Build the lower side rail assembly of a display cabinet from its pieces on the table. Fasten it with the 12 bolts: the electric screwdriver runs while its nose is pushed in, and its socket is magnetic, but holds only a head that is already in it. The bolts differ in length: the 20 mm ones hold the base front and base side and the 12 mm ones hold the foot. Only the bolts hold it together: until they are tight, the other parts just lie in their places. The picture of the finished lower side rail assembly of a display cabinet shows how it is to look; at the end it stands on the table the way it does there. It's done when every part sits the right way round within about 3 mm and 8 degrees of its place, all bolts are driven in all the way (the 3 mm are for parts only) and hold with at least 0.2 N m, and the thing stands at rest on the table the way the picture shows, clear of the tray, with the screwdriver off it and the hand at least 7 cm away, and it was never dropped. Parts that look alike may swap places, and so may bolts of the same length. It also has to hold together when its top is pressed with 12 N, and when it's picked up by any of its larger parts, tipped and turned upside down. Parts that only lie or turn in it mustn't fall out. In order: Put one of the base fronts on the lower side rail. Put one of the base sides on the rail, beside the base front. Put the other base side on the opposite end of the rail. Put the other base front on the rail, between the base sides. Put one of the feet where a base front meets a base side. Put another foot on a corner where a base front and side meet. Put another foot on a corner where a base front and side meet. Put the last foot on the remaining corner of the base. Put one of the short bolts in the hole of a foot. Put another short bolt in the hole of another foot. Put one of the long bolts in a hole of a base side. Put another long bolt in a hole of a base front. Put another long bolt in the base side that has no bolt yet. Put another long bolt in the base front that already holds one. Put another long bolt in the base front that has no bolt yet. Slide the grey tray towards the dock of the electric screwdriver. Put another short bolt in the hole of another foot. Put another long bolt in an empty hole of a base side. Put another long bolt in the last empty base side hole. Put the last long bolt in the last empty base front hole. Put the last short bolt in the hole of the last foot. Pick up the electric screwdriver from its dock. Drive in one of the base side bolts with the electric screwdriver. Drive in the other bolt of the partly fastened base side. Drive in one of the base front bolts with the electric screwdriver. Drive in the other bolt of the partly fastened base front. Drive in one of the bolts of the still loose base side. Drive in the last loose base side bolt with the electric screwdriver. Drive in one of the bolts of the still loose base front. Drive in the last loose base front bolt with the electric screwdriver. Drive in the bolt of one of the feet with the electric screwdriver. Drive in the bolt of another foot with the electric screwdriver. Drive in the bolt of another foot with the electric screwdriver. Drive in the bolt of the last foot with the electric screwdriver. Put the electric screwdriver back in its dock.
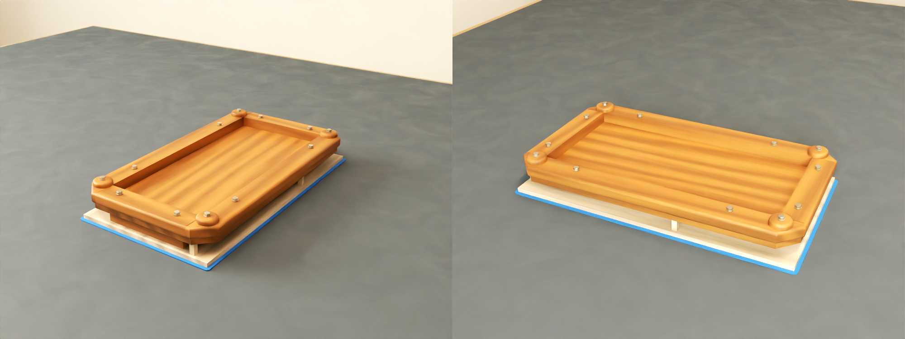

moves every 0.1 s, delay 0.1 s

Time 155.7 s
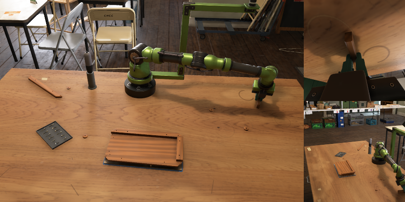C537 R641702522514591540405500532012e557643513

hold
hold
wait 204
R500498500
R500488500
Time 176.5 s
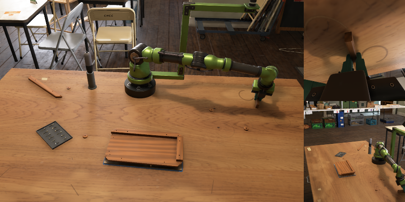C537 R641702522513591540405500532012e557643513

R497479499499500500500
R484480492492497502500e486471486
R468486483484494505500
R457491478479492507500
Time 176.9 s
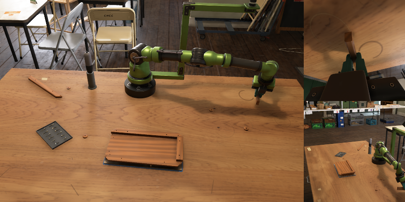C537 R638696520512593535405501530012e554635510

R452496474476492508500
R450498471474492507500
R449497470473491506500e473458503
R450496470473491506500
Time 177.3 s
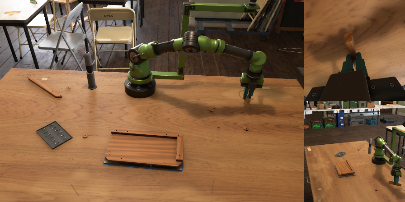C537 R618693509501600501402501518012e542614506

R451496471474492505500
R452495471474492503500
R453495472473491502500
R453494473473491502500
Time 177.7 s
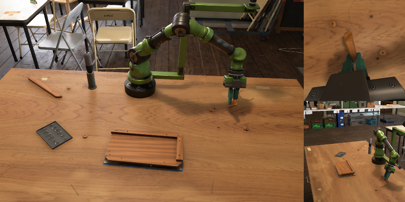C537 R596691495499592461400501505012e531598511

R453493473473492501500e484480519
R453492472473492499500
R454492474473492499500e492492509
R460494478476492498500e498499499
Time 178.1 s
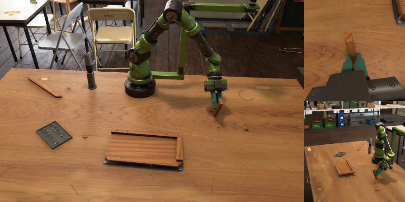C537 R573688481509565424401500489012e522588520

R467498481480493498500
R479506489487496498500
R490513496494498499500
R496514498498499500500
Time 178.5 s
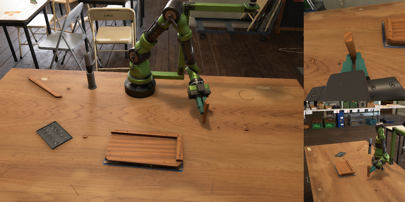C537 R561689474517543412402500481012e526591517

R500511499e508511489
R501506500
hold
hold
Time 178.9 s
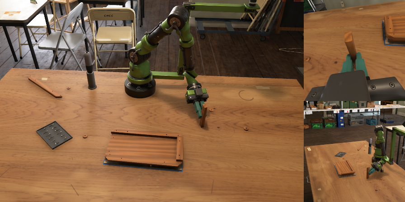C537 R560693474518543411402500480012e528594515

hold
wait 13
R500501500499500500530
hold
R500500500500500500500
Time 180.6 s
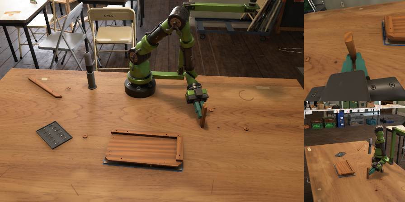C537 R560693474518542411402500480012e529595515

hold
hold
hold
R500500500501501500500
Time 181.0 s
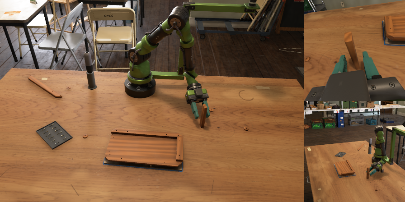C537 R560693474518542411402500480042e529595515

R500500499506505500500
R500499498512510500500
R499499498518515500500
R500499499523518499500
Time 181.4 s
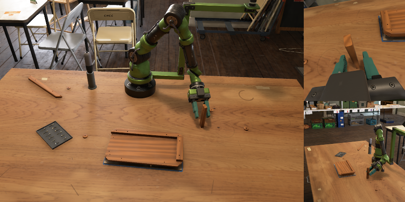C537 R560693473508553416400501491042e525592514

R501498500525519499500
R500498501526520498500
R499499501526521494500
R499500500525521491500
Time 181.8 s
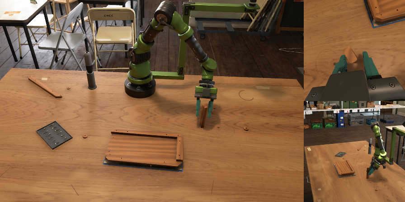C537 R560692473487584447403502526042e513588510

R499501499525521490500e478506478
R499501499524521488500
R499500500522521486500
R500501501521521484500
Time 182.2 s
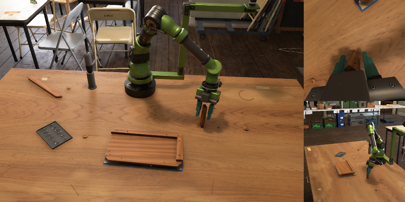C537 R560692473493599485417502556042e503591500

R499502500520521483500
R499502499519521481500e462512481
R499502500517521480500
R499502500515521479500
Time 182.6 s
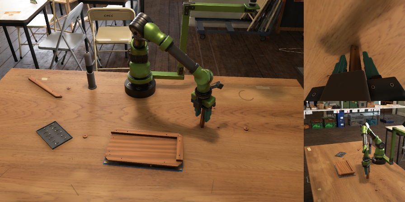C537 R560692472517598511437502578042e492595494

R499503501513520477500
R499503501510520476500e449523490
R500502501508518479500
R500501501507515482500
